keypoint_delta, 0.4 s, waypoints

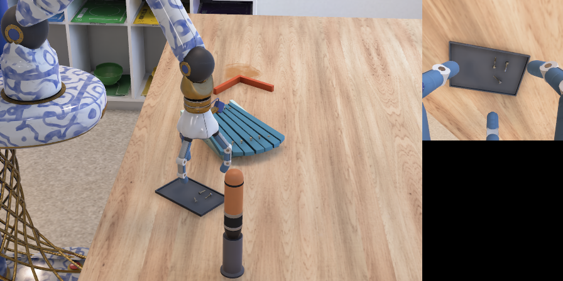R -30 825 1377, 0 100 0, 47 0 -88, 97, tips 0 -56 146, 50 29 146, -49 28 147. Base. Camera 903, 0 48 88, 100 0 0

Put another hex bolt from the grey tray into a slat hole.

R497501485483500450518500552t500510500i485492496m516491492 B500500500
